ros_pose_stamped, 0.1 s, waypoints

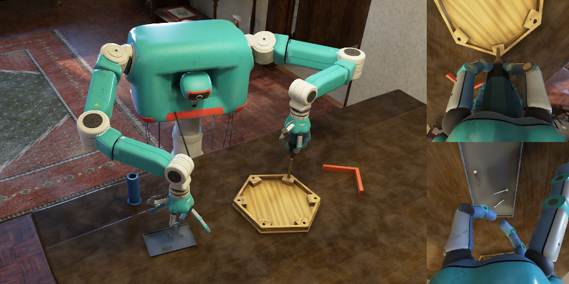R 526 -157 57, 0 0 -100, -75 66 0, 11, tips 0 -13 111, 96 0 109, 0 12 111, -96 0 109. L 382 280 174, 0 1 -100, -15 -99 -1, 26, tips 0 20 121, 19 0 122, 0 -20 122, -20 0 122. Base. Camera 1527 -386 1104, -77 25 -58, 28 96 4
right_pose: {position: {x: 0.5264, y: -0.1566, z: 0.0568}, orientation: {x: -0.411, y: 0.912, z: -0.002, w: 0.001}}
right_gripper: {position: 0.0114}
right_thumb: {thumb_x: 0.0000, thumb_y: -0.0126, thumb_z: 0.1109}
right_index: {index_x: 0.0961, index_y: 0.0000, index_z: 0.1085}
right_middle: {middle_x: 0.0000, middle_y: 0.0122, middle_z: 0.1107}
right_ring: {ring_x: -0.0960, ring_y: 0.0000, ring_z: 0.1085}
left_pose: {position: {x: 0.3821, y: 0.2798, z: 0.1742}, orientation: {x: -0.997, y: 0.076, z: 0.000, w: 0.004}}
left_gripper: {position: 0.0263}
left_thumb: {thumb_x: 0.0000, thumb_y: 0.0199, thumb_z: 0.1214}
left_index: {index_x: 0.0195, index_y: 0.0000, index_z: 0.1219}
left_middle: {middle_x: 0.0000, middle_y: -0.0198, middle_z: 0.1222}
left_ring: {ring_x: -0.0201, ring_y: 0.0000, ring_z: 0.1222}
base: {forward: 0.0000, left: 0.0000, turn_left: 0.000}

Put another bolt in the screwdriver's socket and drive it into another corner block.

right_pose: {position: {x: 0.5264, y: -0.1569, z: 0.0568}, orientation: {x: -0.411, y: 0.912, z: -0.002, w: 0.001}}
right_gripper: {position: 0.0119}
right_thumb: {thumb_x: 0.0000, thumb_y: -0.0130, thumb_z: 0.1106}
right_index: {index_x: 0.0962, index_y: 0.0000, index_z: 0.1085}
right_middle: {middle_x: 0.0000, middle_y: 0.0125, middle_z: 0.1108}
right_ring: {ring_x: -0.0963, ring_y: 0.0000, ring_z: 0.1083}
left_pose: {position: {x: 0.3827, y: 0.2817, z: 0.1662}, orientation: {x: -0.997, y: 0.076, z: 0.000, w: 0.004}}
left_gripper: {position: 0.0119}
left_thumb: {thumb_x: 0.0000, thumb_y: -0.0090, thumb_z: 0.1024}
left_index: {index_x: -0.0205, index_y: -0.0030, index_z: 0.0880}
left_middle: {middle_x: 0.0000, middle_y: 0.0212, middle_z: 0.0863}
left_ring: {ring_x: 0.0210, ring_y: -0.0020, ring_z: 0.0877}
base: {forward: 0.0005, left: 0.0000, turn_left: 0.000}
